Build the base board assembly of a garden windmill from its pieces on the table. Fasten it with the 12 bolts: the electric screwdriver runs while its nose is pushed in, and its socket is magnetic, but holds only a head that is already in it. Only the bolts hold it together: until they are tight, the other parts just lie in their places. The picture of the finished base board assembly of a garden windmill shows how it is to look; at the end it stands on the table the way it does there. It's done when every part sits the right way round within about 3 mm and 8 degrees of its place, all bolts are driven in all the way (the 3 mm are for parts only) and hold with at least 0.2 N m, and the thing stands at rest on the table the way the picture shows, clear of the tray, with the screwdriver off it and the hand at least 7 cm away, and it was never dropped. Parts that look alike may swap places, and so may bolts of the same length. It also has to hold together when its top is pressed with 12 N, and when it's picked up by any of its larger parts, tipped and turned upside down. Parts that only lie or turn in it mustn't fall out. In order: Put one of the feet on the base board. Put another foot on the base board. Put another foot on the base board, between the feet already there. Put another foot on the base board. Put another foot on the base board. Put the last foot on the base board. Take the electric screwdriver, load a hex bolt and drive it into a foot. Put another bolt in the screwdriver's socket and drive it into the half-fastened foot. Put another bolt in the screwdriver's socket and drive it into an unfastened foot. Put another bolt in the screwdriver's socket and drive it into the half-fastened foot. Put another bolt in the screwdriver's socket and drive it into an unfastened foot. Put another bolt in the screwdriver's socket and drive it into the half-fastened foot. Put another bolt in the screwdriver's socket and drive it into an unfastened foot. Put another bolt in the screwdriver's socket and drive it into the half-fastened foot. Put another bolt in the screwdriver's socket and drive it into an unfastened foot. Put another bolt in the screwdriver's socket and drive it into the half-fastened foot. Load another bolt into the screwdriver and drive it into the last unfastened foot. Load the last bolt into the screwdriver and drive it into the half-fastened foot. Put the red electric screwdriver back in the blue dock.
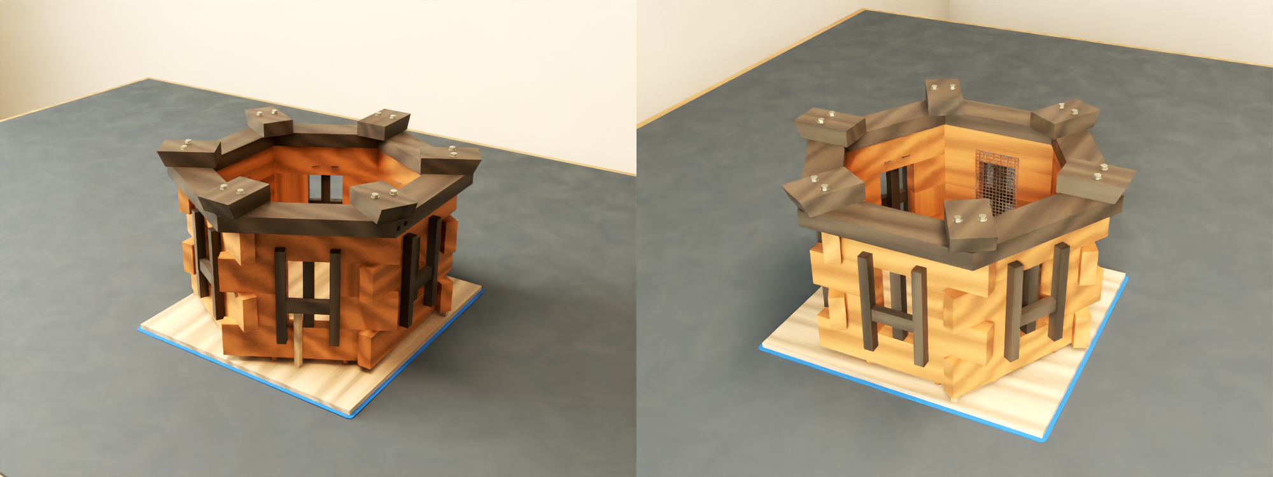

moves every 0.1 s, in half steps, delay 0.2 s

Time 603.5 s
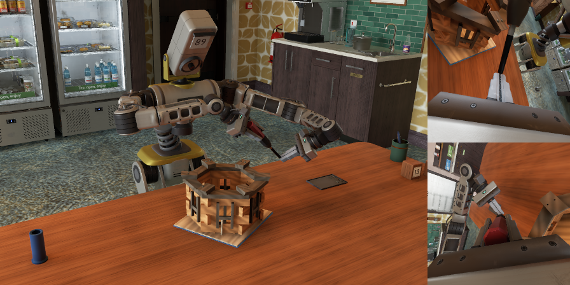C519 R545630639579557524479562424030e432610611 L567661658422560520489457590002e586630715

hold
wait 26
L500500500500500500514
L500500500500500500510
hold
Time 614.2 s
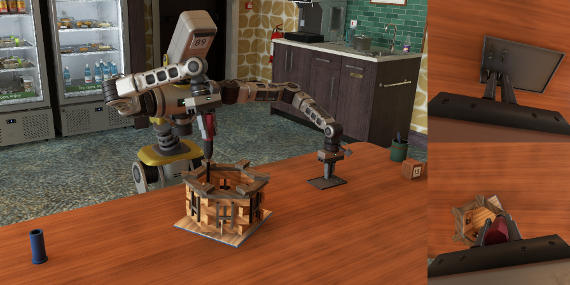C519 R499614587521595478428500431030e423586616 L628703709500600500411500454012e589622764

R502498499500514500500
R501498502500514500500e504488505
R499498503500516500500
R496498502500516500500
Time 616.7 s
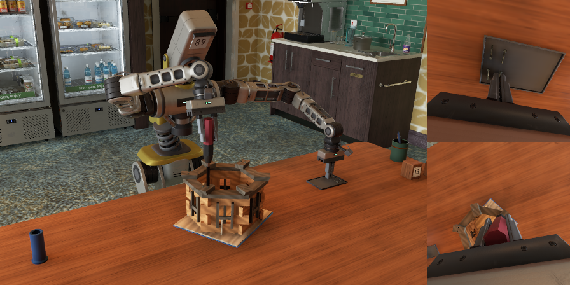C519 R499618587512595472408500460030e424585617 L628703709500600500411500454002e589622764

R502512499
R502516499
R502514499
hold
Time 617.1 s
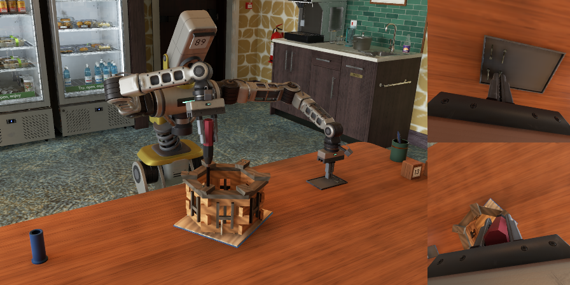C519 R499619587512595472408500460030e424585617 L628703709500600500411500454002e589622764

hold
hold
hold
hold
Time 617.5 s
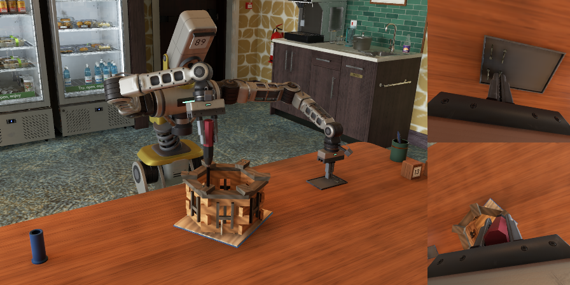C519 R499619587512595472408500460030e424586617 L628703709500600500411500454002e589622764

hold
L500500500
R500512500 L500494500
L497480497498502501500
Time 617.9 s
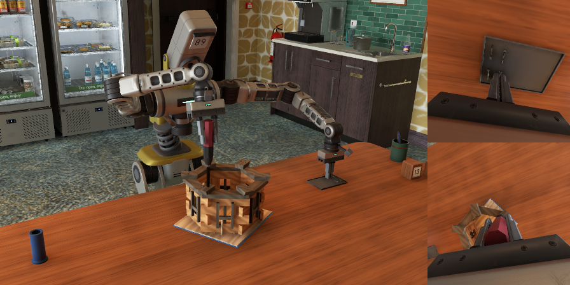C519 R499619587512595472408500460030e424586617 L628703709500600500411500454002e589622764

L492468493497506503500
L480460481496516506500
L468454468493526508500
L452452458488534512500
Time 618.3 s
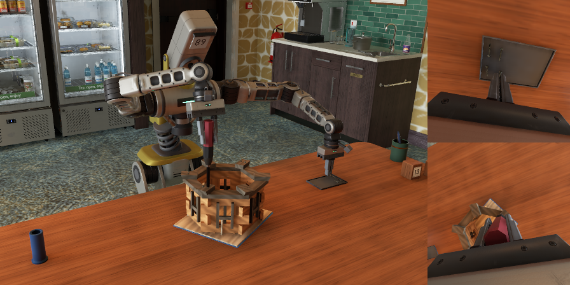C519 R499620587512595472408500460030e424586617 L627698708498600499410498457002e589621765

L441452448483542515500
L434456442481546515500
R501512497 L431458441479546516500
L430460439475546513500
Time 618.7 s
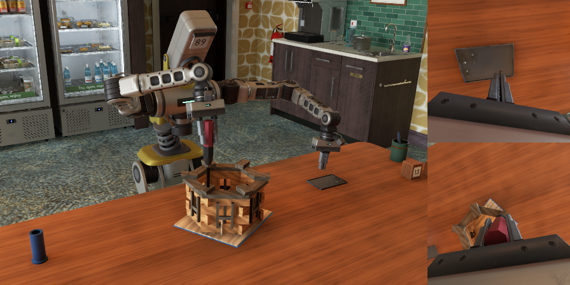C519 R499620587512595472408500460030e424586617 L616687698488599490402486485002e589620766

L428462438475546512500
L427464437474546510500
L429466436471546509500
L429466436470544507500e507498477
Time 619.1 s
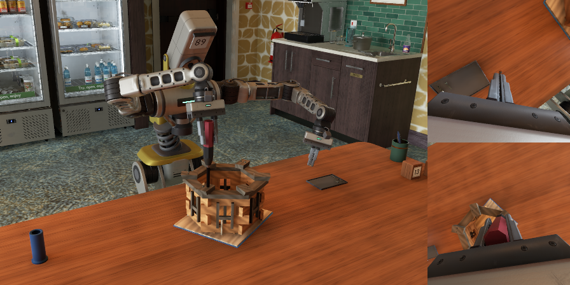C519 R499620587512595472408500460030e424586617 L600678685473594479405478524002e590619764

L427466437468542508500
R500512500 L427466437466540507500
L430468439467540504500
L437470445469536503500
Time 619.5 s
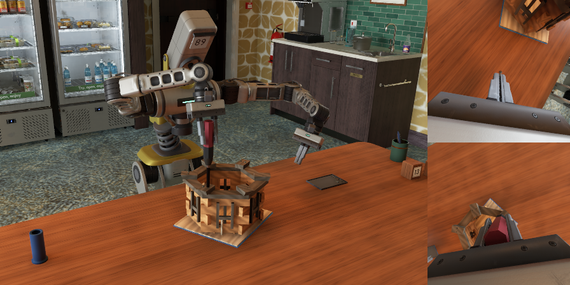C519 R499620587512595472408500460030e424586617 L583670671459586470421483559002e591620759

L447474452472528502500
L463482467478520501500
L477488480487512501500e501496488
L491494489495506503500
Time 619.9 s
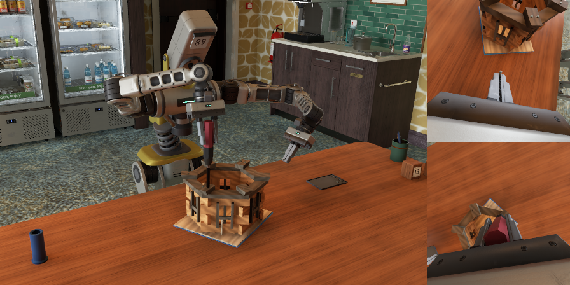C519 R499620587512595472408500460030e424586616 L570664660449577463438498579002e592621752

L498498496498502501500
R501514497 L500502500
hold
hold
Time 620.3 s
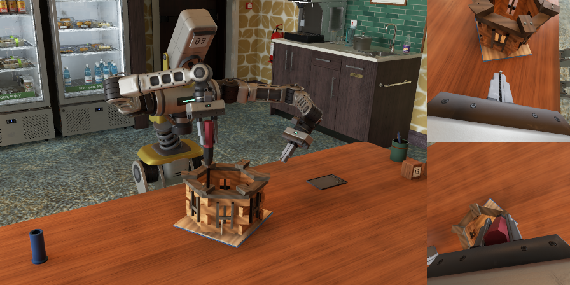C519 R499620587512595472408500460030e424585616 L568663658447575461442500581002e592621751

hold
hold
hold
hold
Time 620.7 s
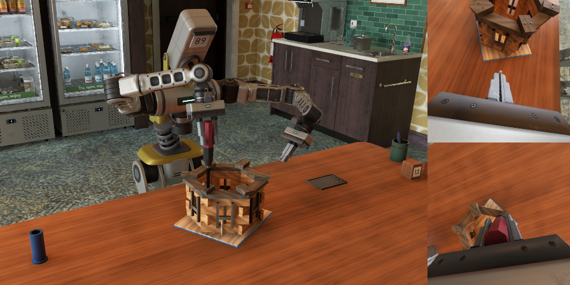C519 R499620587512595472408500460030e424585616 L568663658447575461442500581002e592621751

hold
hold
hold
hold
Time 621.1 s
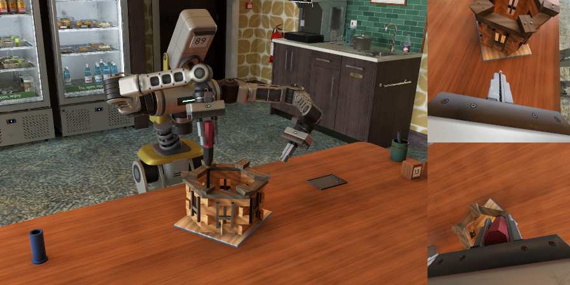C519 R499620587512595472408500460030e424585616 L568663658447575461442500581002e592621751

hold
R502512499
hold
hold
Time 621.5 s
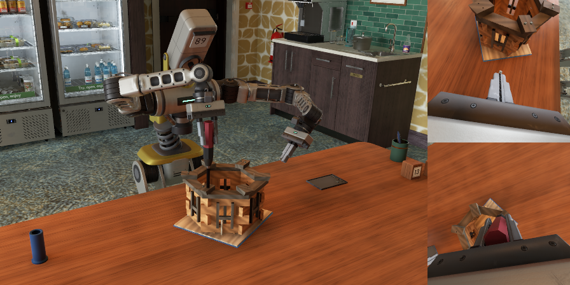C519 R499620587512595472408500460030e424585616 L568663658447575461442500581002e592621751

hold
R500510500
hold
hold
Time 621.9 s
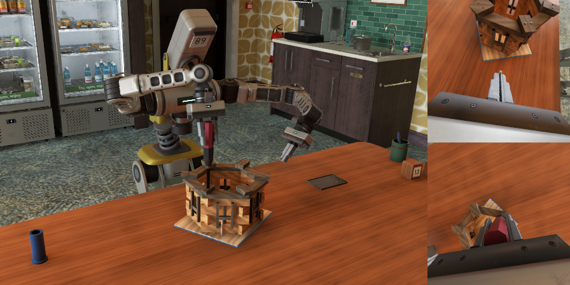C519 R499621587512595472408500460030e424585616 L568663658447575461442500581002e592621751

hold
hold
R502512499
hold
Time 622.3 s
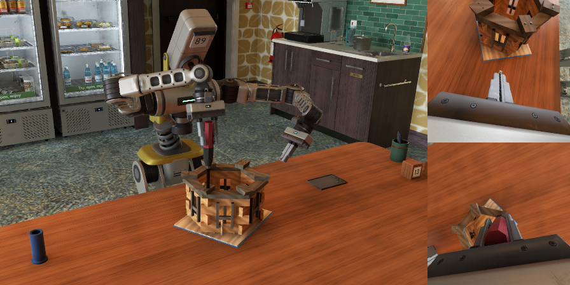C519 R499621587512595472408500460030e424585616 L568663658447575461442500581002e592621751

hold
hold
hold
hold
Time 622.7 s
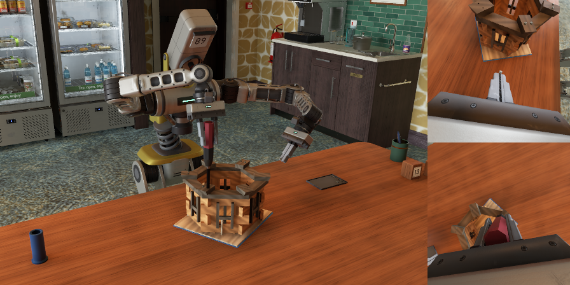C519 R499621587512595472409500460030e424585616 L568663658447575461442500581002e592621751

hold
hold
hold
hold
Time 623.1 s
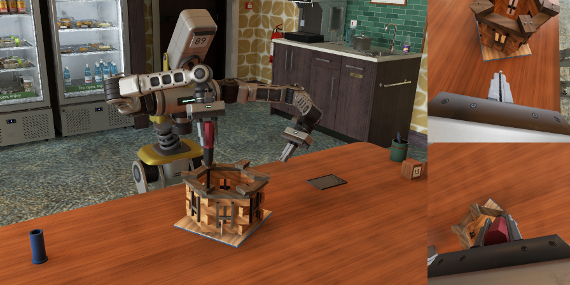C519 R499621587512595472408500460030e424585616 L568663658447575461442500581002e592621751

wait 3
R500508500
R500504500
R502494499
R503486503
R509476511505500496500
R517462523507500490500
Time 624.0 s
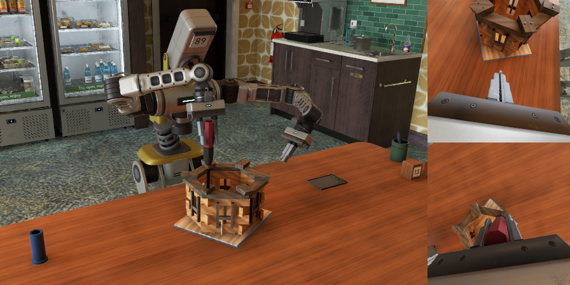C519 R499620587512595472408500460030e424585616 L568663658447575462442500581002e592621751

R524466533509500487500
R533478542512500483500
R540484548513500481500
R542490553513500481500
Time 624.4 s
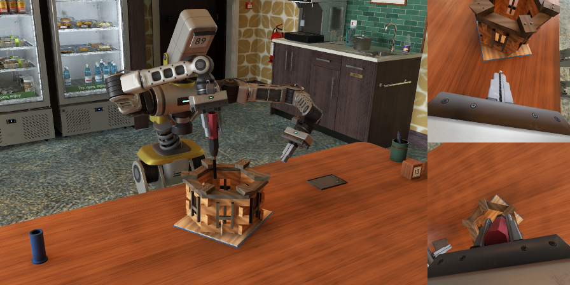C519 R503614592519596478409509460030e425583617 L568663658447575462442500581002e592621751

R543496555515500480500
R545504554515500480500
R545508554515500480500
R546512556515500480500e504512494
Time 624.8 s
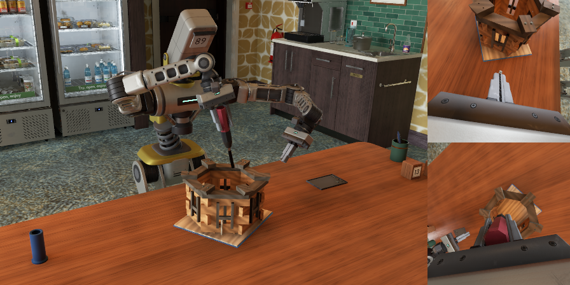C519 R513613604534593488411527463030e427585617 L568663658447575462442500581002e592621751

R546516556515500480500
R545520554515500480500
R547524553517500479500
R549526554515500480500
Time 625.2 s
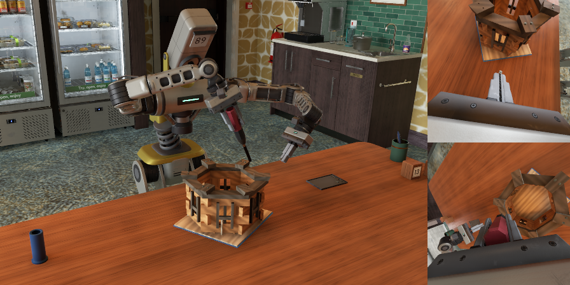C519 R523616616548588498417544467030e428588615 L568663658447575462442500581002e592621751

R550528556515500480500
R548532557515500480500
R543534551511500482500e516524497
R539534542509500485500
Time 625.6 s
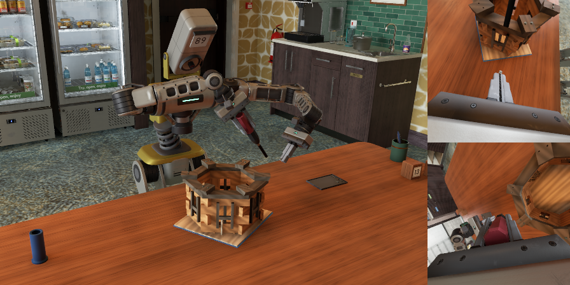C519 R534623628561579508425560473029e431594613 L568663658447575462442500581002e592621751

R532528532507500490500
R523522520505500496500
R512514512
R506508504
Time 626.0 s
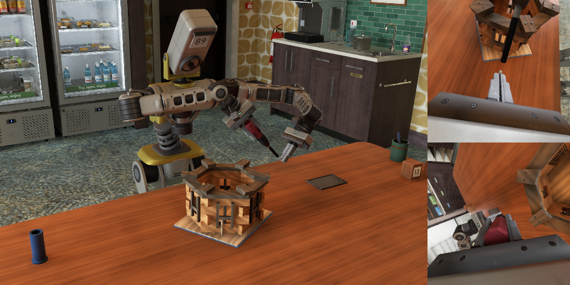C519 R543630637568572512431569477030e435599613 L568663658447575462442500581002e592621751

R503502501501498497500
hold
R498498501 L500498500
hold
